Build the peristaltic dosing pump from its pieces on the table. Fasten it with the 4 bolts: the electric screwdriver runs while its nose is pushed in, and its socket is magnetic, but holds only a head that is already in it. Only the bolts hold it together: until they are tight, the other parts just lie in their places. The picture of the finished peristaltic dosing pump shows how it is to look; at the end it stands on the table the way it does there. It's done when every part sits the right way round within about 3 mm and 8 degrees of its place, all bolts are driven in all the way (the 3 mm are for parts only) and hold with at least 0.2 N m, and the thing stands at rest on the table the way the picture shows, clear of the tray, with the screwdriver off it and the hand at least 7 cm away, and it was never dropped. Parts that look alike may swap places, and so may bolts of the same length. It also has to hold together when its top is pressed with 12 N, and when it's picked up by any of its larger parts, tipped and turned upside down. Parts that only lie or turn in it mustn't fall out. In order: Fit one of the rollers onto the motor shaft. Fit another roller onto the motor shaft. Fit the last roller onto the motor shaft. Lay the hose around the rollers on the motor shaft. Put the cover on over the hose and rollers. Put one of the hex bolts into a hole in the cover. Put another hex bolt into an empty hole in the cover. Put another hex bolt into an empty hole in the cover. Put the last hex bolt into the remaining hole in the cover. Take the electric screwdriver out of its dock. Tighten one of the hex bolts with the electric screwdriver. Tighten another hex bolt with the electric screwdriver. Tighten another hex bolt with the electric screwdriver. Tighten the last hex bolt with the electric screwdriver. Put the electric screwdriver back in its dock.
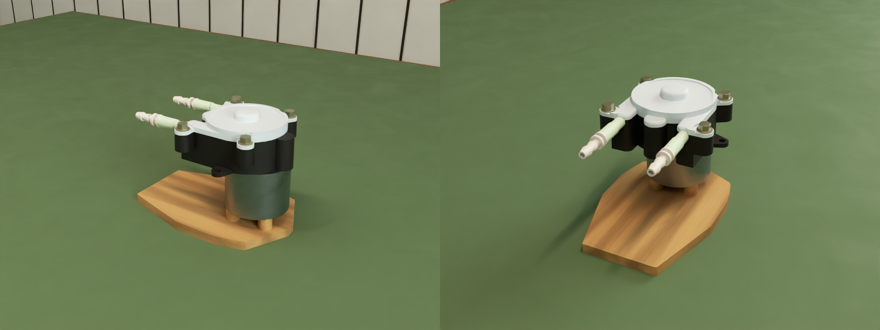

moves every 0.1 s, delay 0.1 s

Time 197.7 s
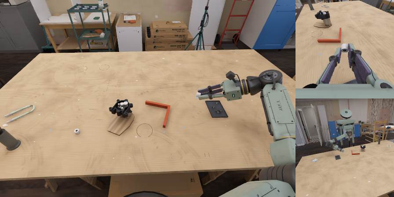C543 R564612375416549524527500596019e588595276

B508544500
B508543500
B508540500
B508540500
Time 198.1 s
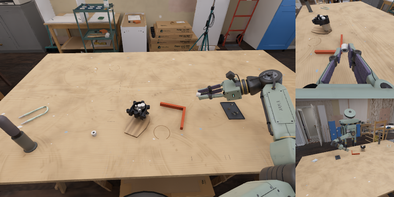C543 R564612375416549524527500596019e588595276

B507537500
B506535500
B505530500
B505526500
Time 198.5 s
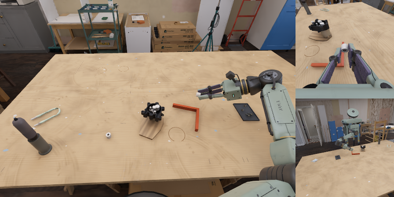C543 R564612375416549524527500596019e587595276

B505523500
B504519500
B502515500
B501510500
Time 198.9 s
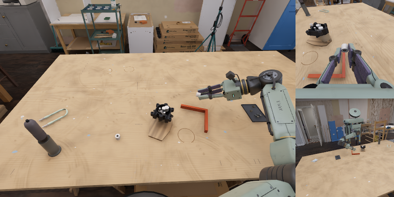C543 R564612375416549524527500596019e586595276

hold
hold
hold
hold
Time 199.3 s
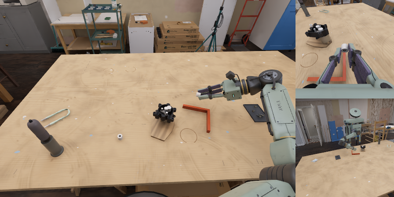C543 R564612375416549524527500596019e585595276

hold
hold
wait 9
R500503500
R499507500
